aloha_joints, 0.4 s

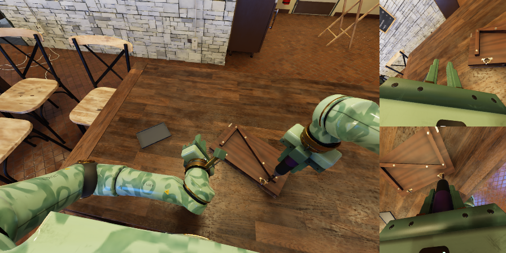R joints 59 57 -64 126 112 -119 -30, 370 -244 960, 0 0 -100, -71 -70 0, 33. L joints 39 17 -87 113 4 -118 -108, 428 23 925, 93 4 -36, -26 -62 -74, 20. Torso joints 367. Base. Camera 130 12 1396, 60 10 -79, 16 -99 0
[0.674, 0.297, -1.523, 1.976, 0.069, -2.053, -1.882, 0.18, 1.035, 0.993, -1.112, 2.204, 1.954, -2.085, -0.524, 0.30, 0.367, 0.000, 0.000, 0.000]

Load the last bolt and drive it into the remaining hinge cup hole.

[0.674, 0.297, -1.523, 1.976, 0.068, -2.054, -1.882, 0.18, 1.028, 0.996, -1.110, 2.204, 1.948, -2.081, -0.530, 0.21, 0.367, 0.000, 0.000, 0.000]
